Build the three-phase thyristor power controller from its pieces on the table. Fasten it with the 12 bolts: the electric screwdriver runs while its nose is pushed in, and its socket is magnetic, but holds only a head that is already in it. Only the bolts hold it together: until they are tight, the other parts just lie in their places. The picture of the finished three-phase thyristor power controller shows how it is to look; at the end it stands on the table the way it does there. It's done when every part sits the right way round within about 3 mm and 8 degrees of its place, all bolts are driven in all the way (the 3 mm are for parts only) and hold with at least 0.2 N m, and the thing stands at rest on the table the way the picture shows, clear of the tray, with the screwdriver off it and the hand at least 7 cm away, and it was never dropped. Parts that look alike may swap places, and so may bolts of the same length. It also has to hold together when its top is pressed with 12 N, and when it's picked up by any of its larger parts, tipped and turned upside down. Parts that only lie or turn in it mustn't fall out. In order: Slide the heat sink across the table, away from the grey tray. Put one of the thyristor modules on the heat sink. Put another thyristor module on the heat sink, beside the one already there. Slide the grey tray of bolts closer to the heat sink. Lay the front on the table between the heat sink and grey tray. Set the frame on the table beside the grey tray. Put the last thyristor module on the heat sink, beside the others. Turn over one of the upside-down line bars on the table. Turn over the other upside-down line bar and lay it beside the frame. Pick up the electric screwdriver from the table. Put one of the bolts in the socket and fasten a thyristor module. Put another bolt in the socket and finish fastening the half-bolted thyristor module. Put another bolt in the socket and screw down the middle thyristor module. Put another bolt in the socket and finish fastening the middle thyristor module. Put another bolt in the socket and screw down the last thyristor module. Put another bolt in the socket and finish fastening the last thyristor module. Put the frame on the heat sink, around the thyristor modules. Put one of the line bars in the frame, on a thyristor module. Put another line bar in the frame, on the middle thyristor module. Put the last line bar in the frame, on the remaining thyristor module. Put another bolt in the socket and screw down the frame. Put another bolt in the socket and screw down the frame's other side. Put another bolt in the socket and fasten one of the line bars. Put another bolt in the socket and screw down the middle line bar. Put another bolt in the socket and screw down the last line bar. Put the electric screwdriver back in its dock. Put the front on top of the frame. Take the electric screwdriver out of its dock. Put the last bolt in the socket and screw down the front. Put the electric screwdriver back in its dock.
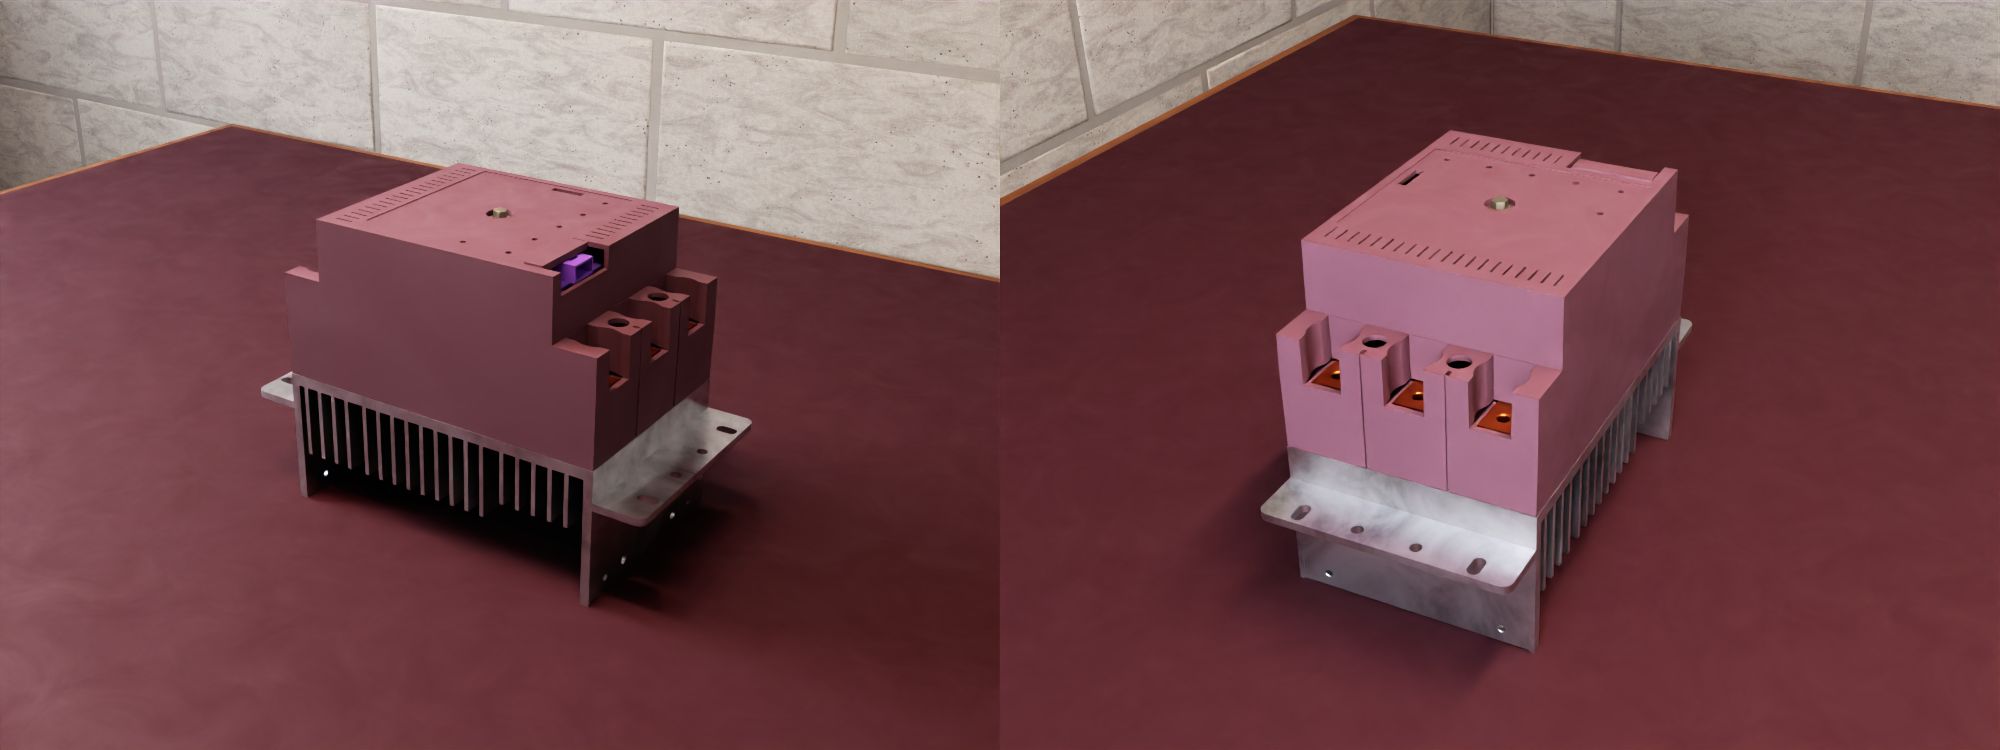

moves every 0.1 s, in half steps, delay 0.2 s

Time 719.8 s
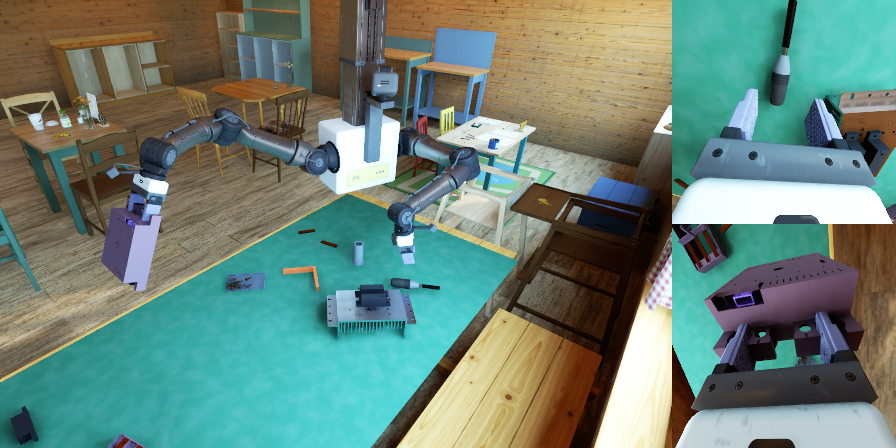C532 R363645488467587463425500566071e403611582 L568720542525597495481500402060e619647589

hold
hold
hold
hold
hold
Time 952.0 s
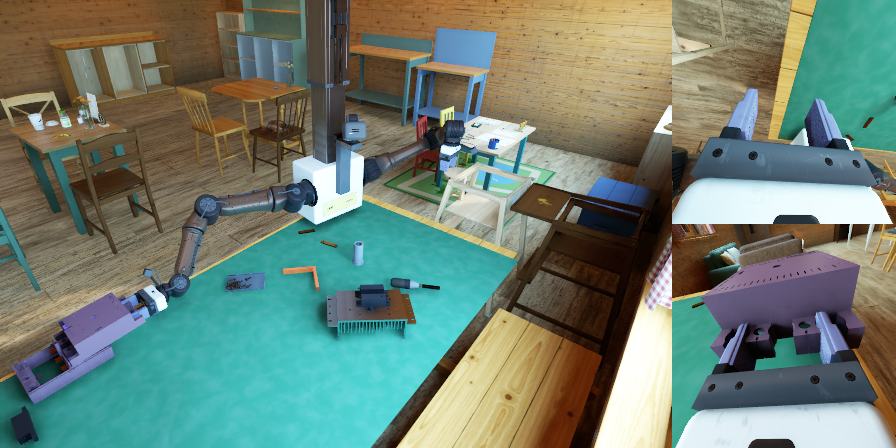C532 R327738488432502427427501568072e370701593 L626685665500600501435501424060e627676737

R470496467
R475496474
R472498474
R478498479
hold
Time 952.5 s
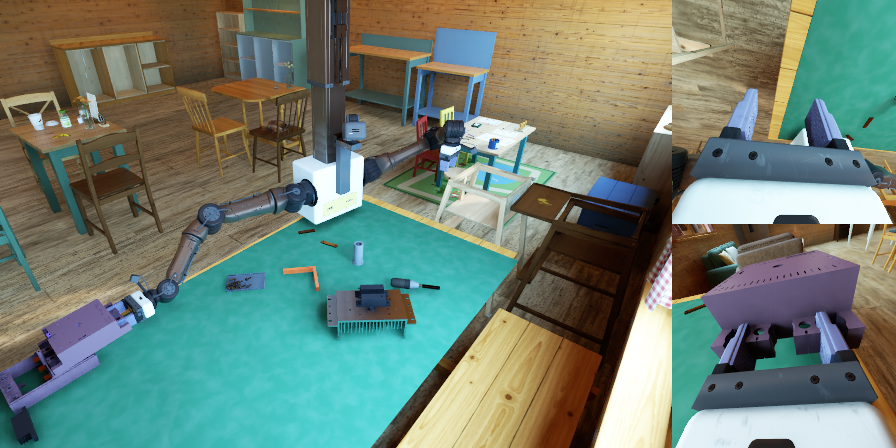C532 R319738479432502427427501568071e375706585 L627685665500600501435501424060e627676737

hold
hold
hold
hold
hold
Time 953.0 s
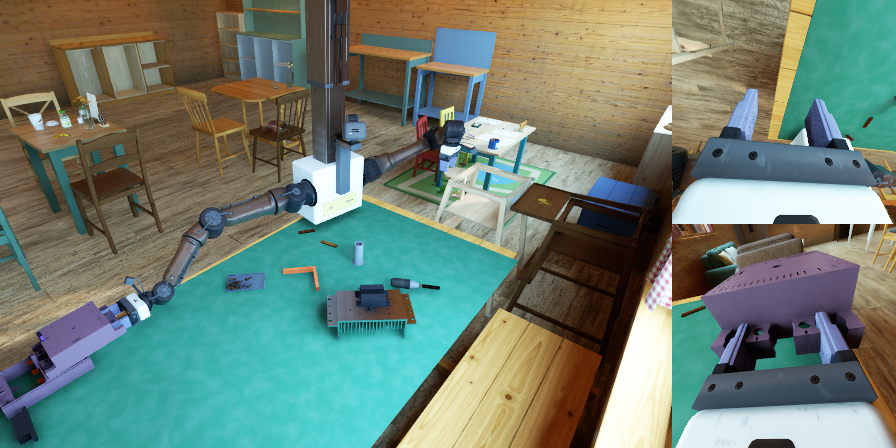C532 R317738477432503427427501568071e377708582 L626685665500600500435500424060e627676737

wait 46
R497498500
R495498503500496500500
R492500506500494500500
R492500509500492500500
R492500509500494500500
R491498508501494498500
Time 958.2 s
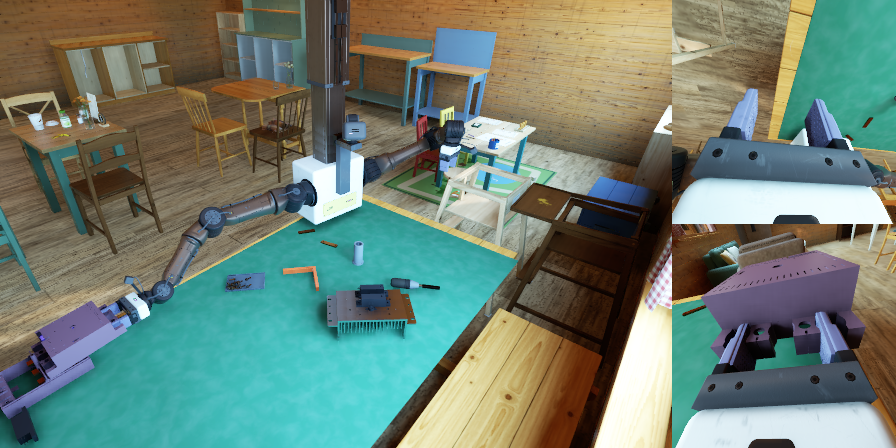C532 R316738478434502425425501566071e376708583 L626685665500600500435500424060e627676737

R489500507500494500500
R488500505500492500500
R486500501501492498500
R484498500501492498500
R486498498501494498500
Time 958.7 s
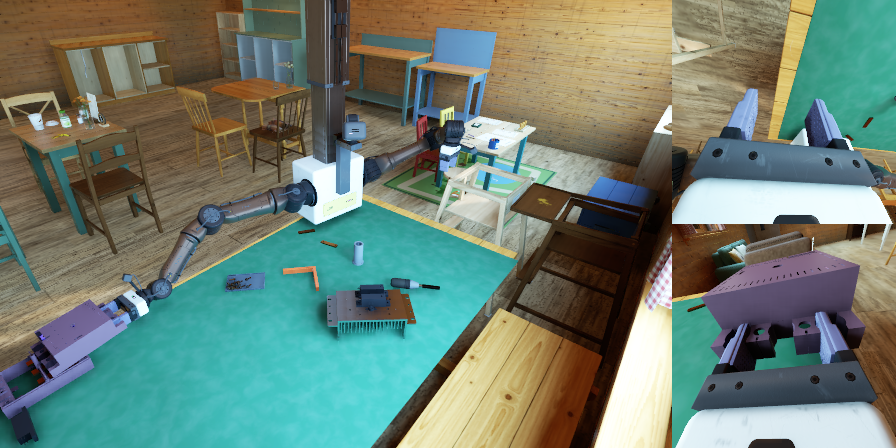C532 R314738480438502421421501562071e374706585 L626685665500600500435500424060e627676737

R486498498501494498500
R487500500500492500500
R487500500500492500500
R490498500500494500500
R491498498501496498500
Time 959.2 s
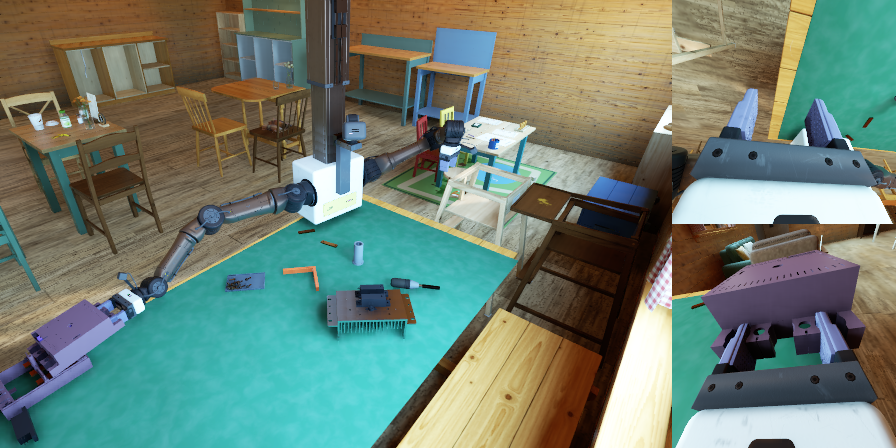C532 R311738481443502418418501557071e374707586 L626685665500600500435500424060e627676737

R491498498501496498500
hold
R497500497
hold
hold
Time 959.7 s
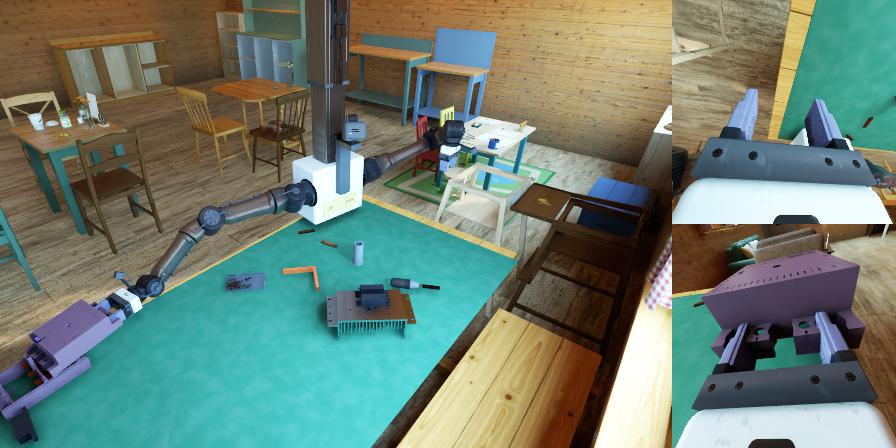C532 R309738482446502416416501554071e374708585 L626685665500600500435500424060e627676737

hold
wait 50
R506498502e491500514
R512498507498502499500 Le500500500
R516496506495506496500e487488518
R520492501494510492500 Le500492503
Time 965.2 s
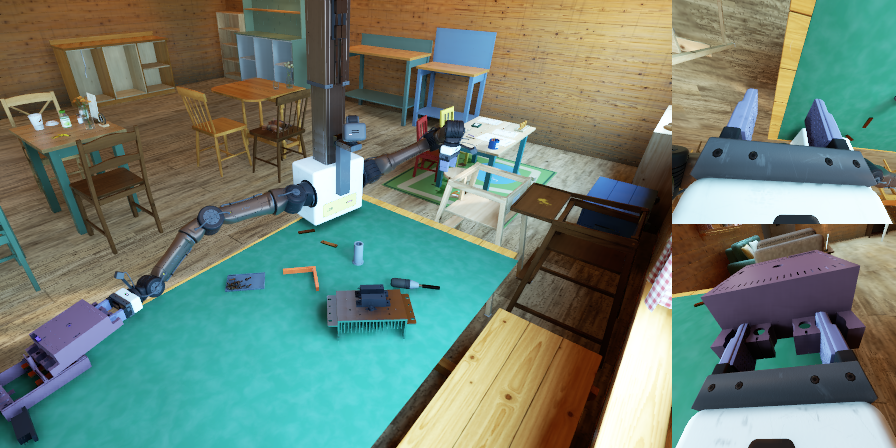C532 R310738482446502416416501554071e374708586 L626685664500600500435500424060e627677737

R525496489489514488500e500504500
R524492481487516487500
R520488475486516483500
R520496473484516484500
R520496473484516484500
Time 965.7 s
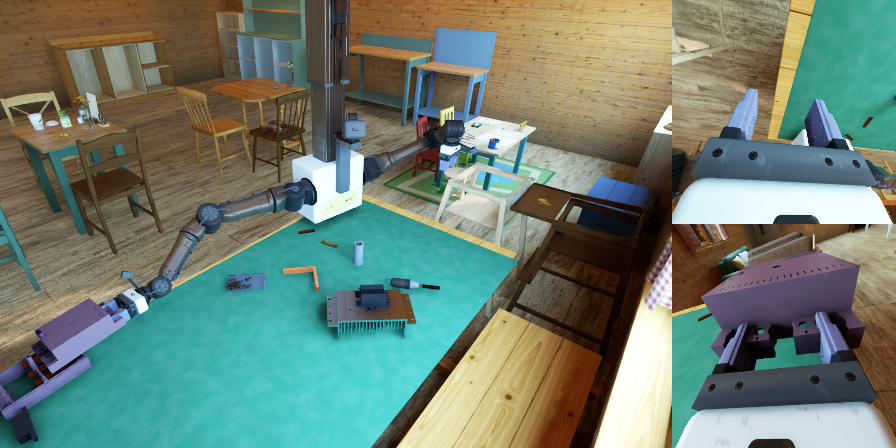C532 R314736481438502422422511562071e373706587 L626685665500600500435500424060e627675737

R520496473484516484500
R520492470484514484500
R520492470486512486500e527522468
R515494479491508490500
hold
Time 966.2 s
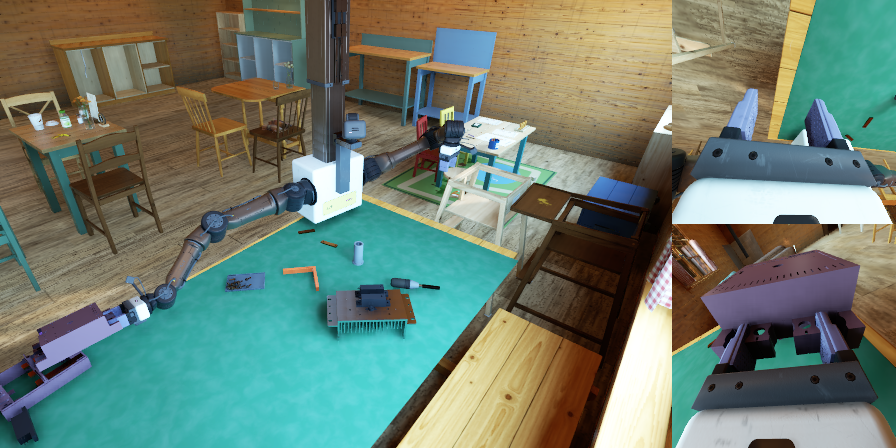C532 R319735473424499434438531572071e380710578 L626685665500600500435500424060e627676737

hold
hold
hold
hold
hold
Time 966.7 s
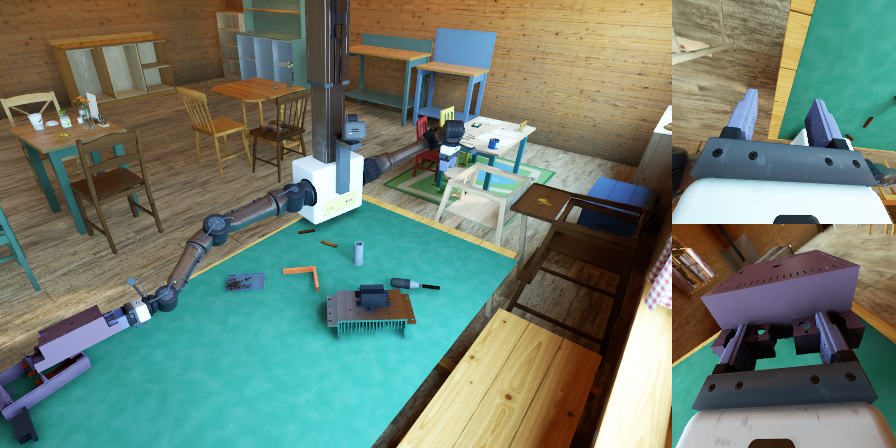C532 R320734472423501436440535572071e382712576 L626685665500600500435500424060e627676737

hold
hold
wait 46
R498494499
R498480496
R497464495
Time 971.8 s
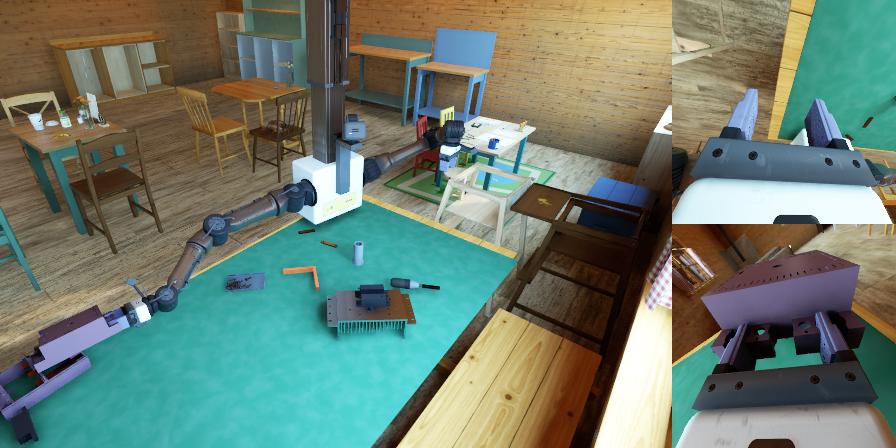C532 R320734472423501436440535572071e382712575 L626685665500600500435500424060e627676737

R492454494
R486458491497500500500
R480474486
R480494483499500502500
R492510485
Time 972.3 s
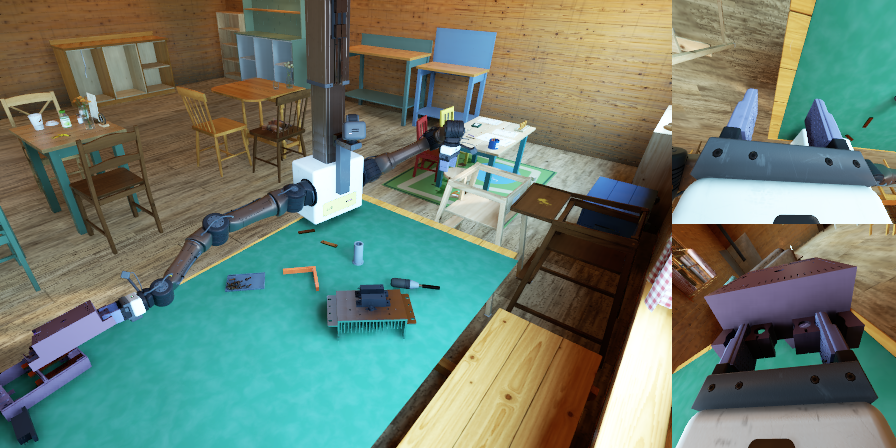C532 R318726470423502436441536572071e382711575 L626685665500600500435500424060e627676737

R499514492
R503510497
hold
hold
hold
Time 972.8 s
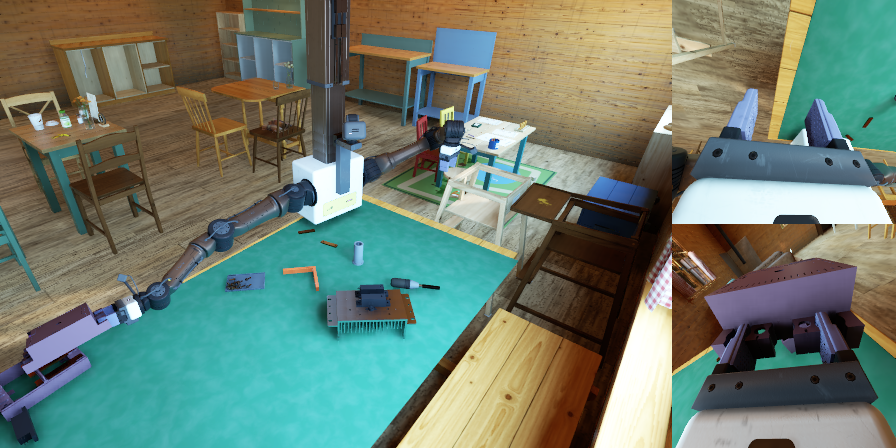C532 R316728468423500437441535572071e388714570 L626685665500600500435500424060e627676737

hold
hold
hold
hold
hold
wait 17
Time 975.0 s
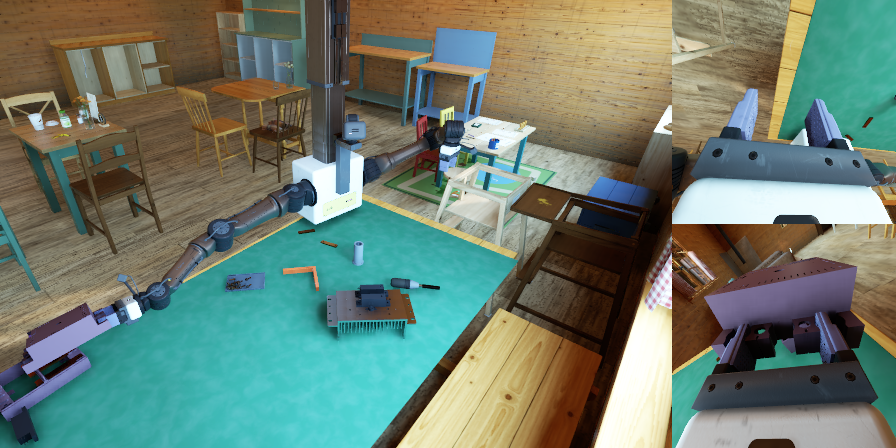C532 R316728468423500437441535572071e388714570 L626685665500600500435500424060e627676737

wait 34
R500500497501496498500
R497500497500490500500
R498498496498484499500
R499498494498480499500
R503496490499478502500
R510498485499478502500
R518498478497476500500
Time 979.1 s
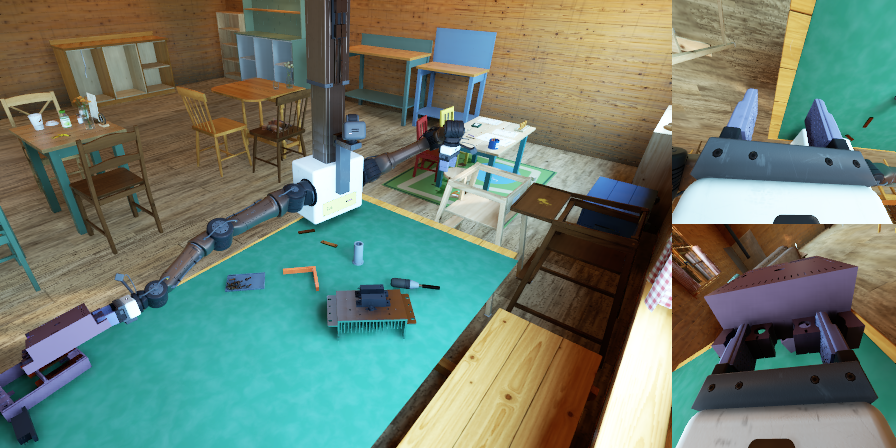C532 R315728468427501432437536569072e387714571 L626685665500600500435500424060e627676737

R526498472497476500500
R525498474500482500500
R518498481500494500500
R513498487497500500500
hold
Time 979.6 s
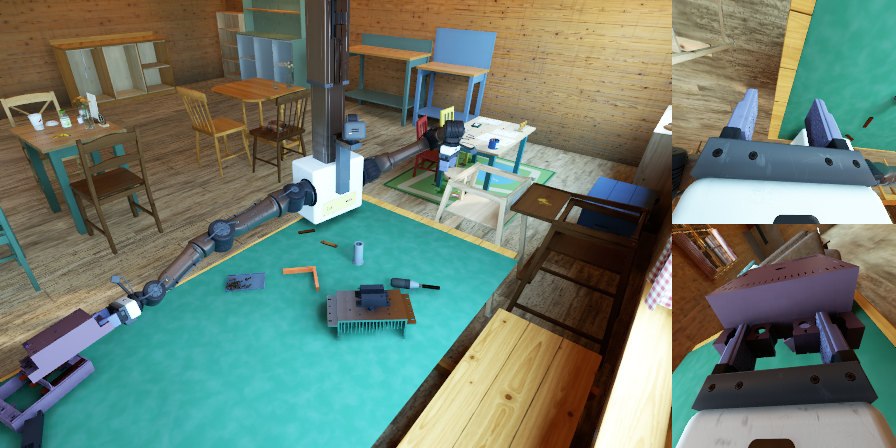C532 R317728464437501422427535559072e389716569 L626685665500600500435500424060e627676737

R507496498
hold
hold
hold
hold
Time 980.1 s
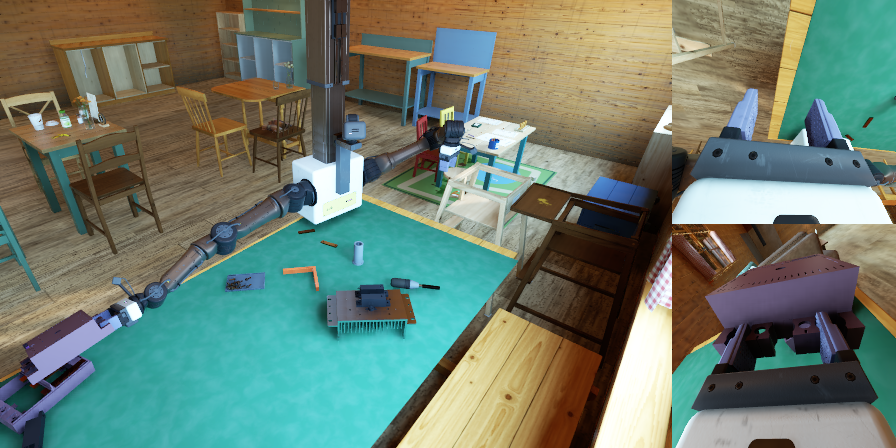C532 R319728463435501424429536560072e391716567 L626685665500600500435500424060e627676737

hold
R505496497
hold
hold
hold
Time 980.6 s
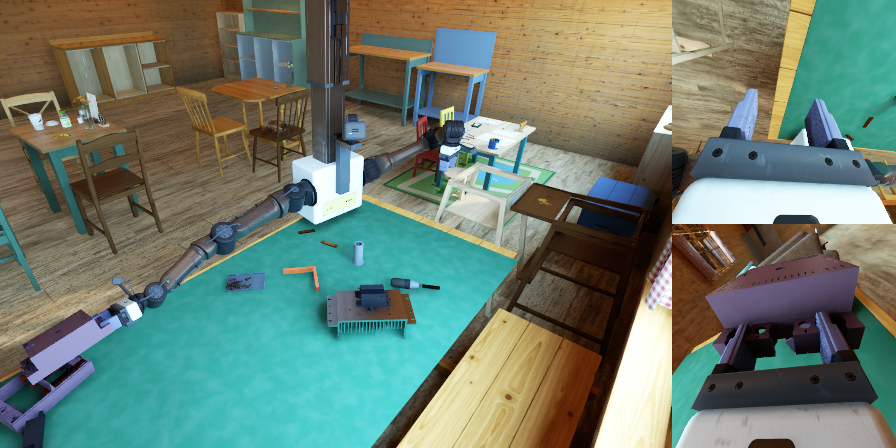C532 R318728463436501424429536560072e391716567 L626685665500600500435500424060e627676737

hold
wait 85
R504496498499498502500
R504496498499502502500
hold
hold
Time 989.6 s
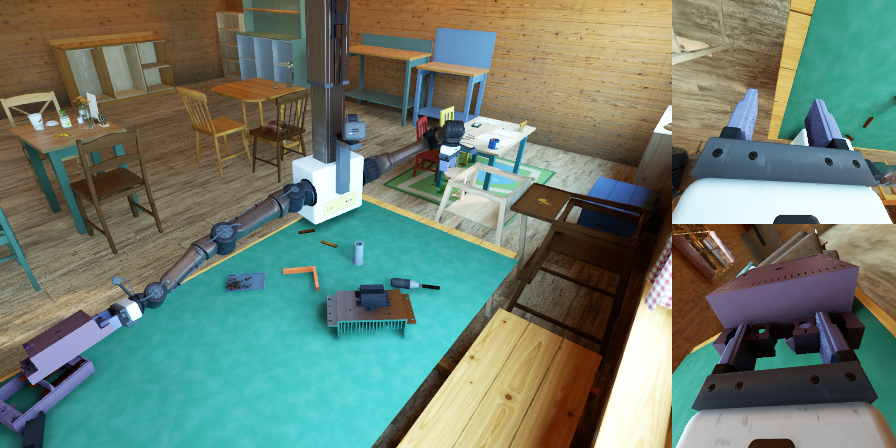C532 R319728463435501424429535561072e391716567 L626685665500600500435500424060e627676737

hold
hold
hold
hold
R499496502
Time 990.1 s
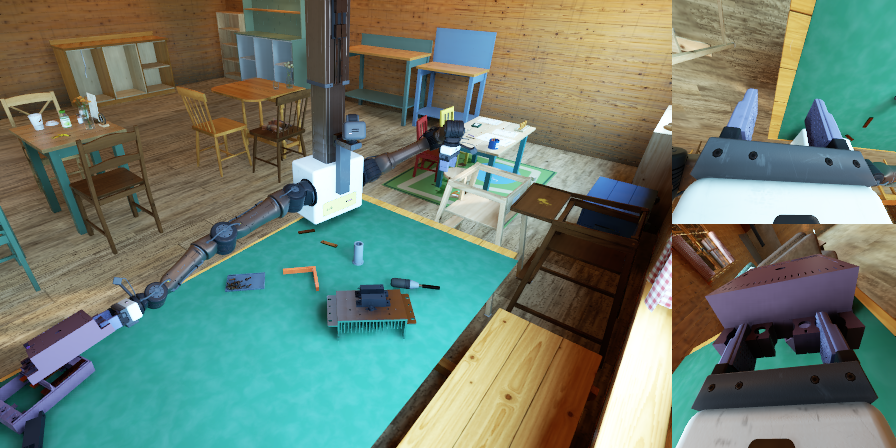C532 R319728463435501424429535561072e391716567 L626685665500600500435500424060e627676737

R496496505 B502500500
R492498506 B505501500
R491498508 B508501500
R490498509 B509501500
R487498510 B511502500
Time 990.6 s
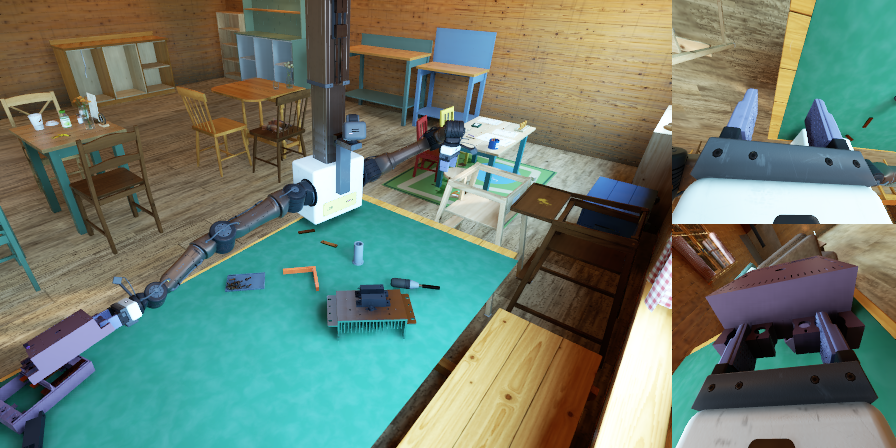C532 R319728463435500424429535561072e390716568 L626685664500600500435500424060e627676737

R483498514 B512502500
R483500517 B514502499
R480498517 B515503499
R478498518 B516503500
R479498519 B516503500
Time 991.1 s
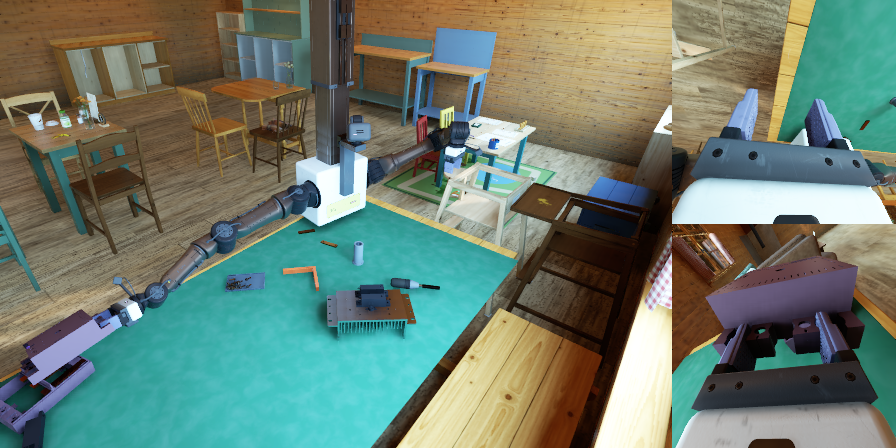C532 R319728463435500424429535561072e391715567 L631685660500600500435500424060e632676732

R479498519 B516503500
R479498519 B515502500
R480498517 B515502500
R480498515 B514503500
R483498514 B513503499
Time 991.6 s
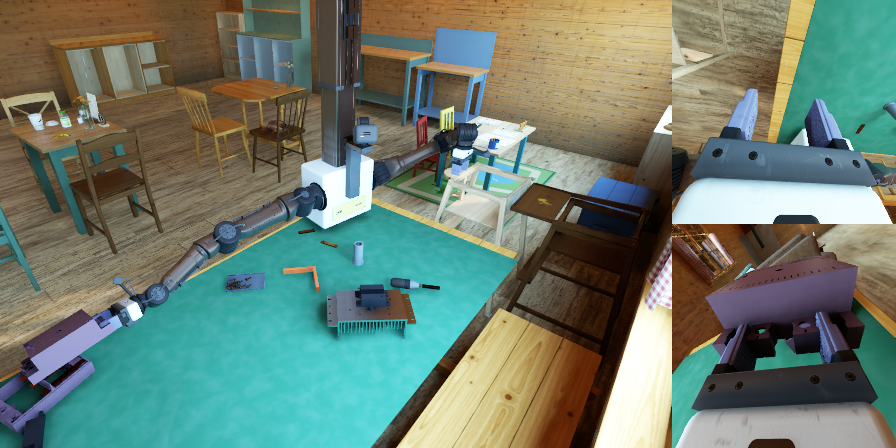C532 R319728463434500425430535562072e395714564 L637685655500600500435500424060e638676727

R487498515 B511502499
R490498512 B510501500
R490496509 B507501500
R493498505 B505501500
B503500500
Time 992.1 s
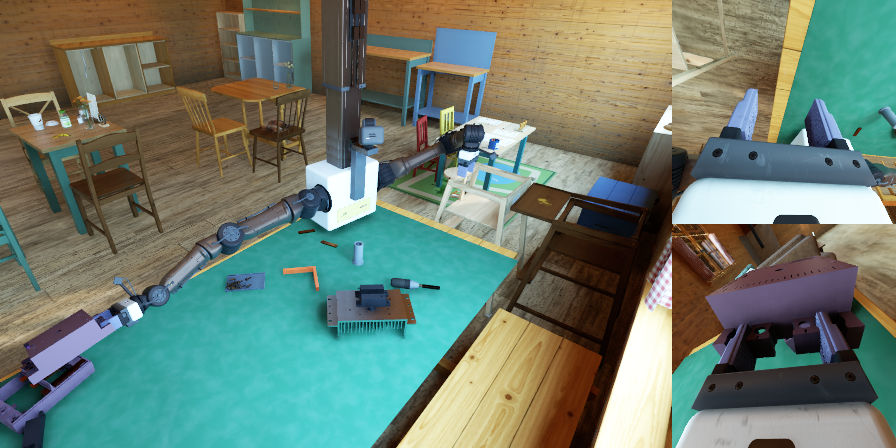C532 R319728463434500425430535562072e398713562 L643685650500600500435500424060e643676722

hold
R501498498
hold
hold
hold
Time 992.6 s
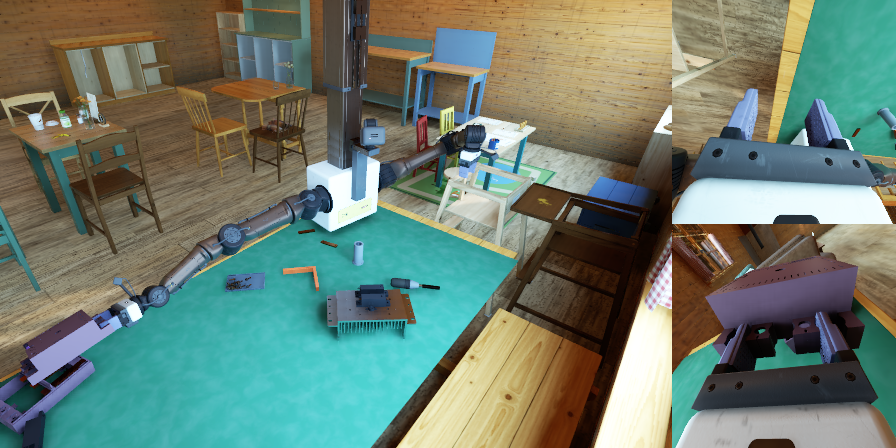C532 R319728463434500425430535562072e399713561 L644685649500600500435500424060e644676721

hold
hold
hold
hold
hold
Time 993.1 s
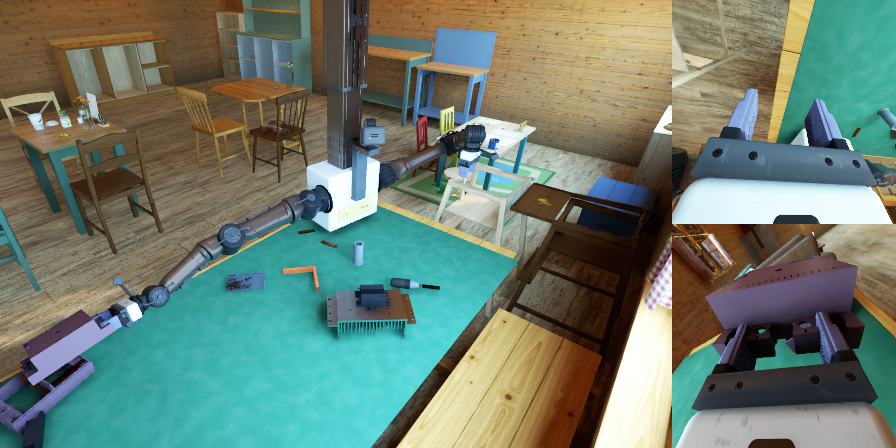C532 R319728463434500425430535562072e399713561 L644685649500600500435500424060e644676721

R501500498500500500500
hold
hold
hold
hold
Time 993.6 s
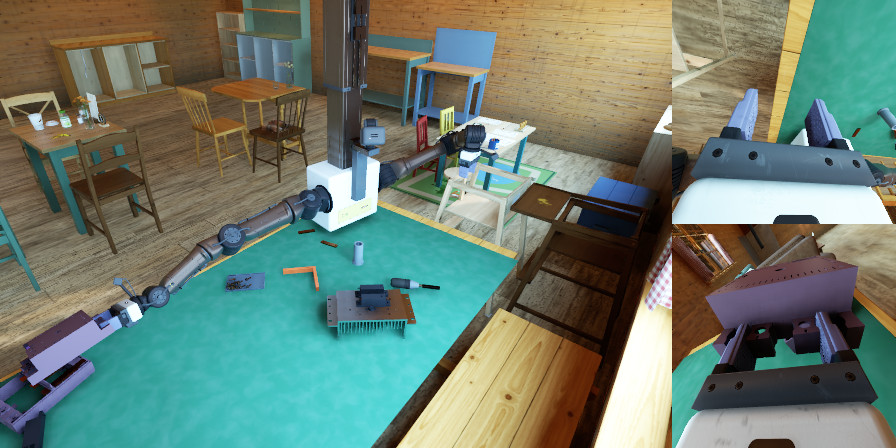C532 R319728463434500425430535562072e399713560 L644685649500600500435500424060e644676721

R500498500
hold
hold
hold
hold
hold
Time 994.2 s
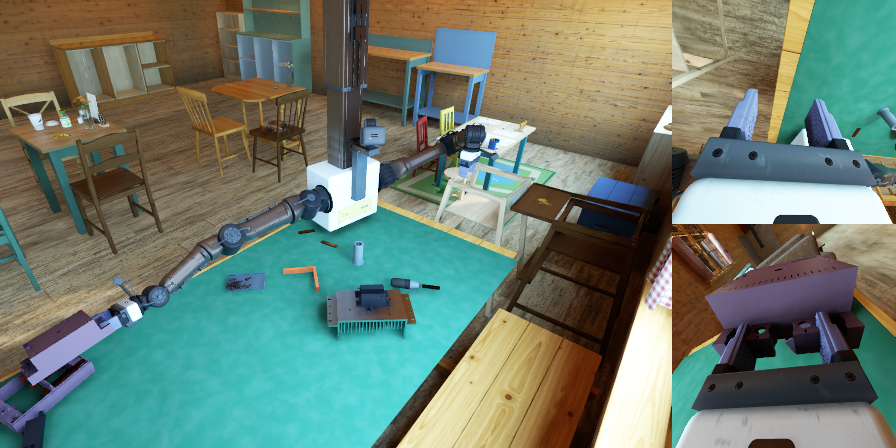C532 R319728463434500425430535562072e399713561 L644685649500600500435500424060e644676721

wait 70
R503498497500498500500
R510498491499492502500
R522500479499484502500
R541500464497482500500
R555500452498482499500
R562500450498486499500
